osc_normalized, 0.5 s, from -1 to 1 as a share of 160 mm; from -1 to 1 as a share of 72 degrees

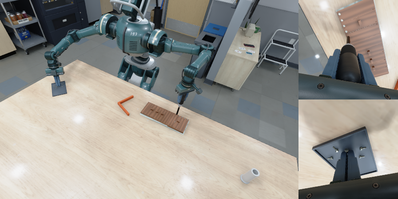R 513 -351 778, 26 26 -93, -71 71 0, 2. L 284 528 930, 0 0 -100, 85 -53 0, 32. Base. Camera 1007 639 1612, -64 -29 -71, -49 87 9

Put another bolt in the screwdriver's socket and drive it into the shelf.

[0.000, 0.000, 0.000, 0.000, 0.000, 0.000, 1.00, 0.004, 0.006, -0.010, 0.000, 0.000, 0.000, 1.00, 0.000, 0.000, 0.000]
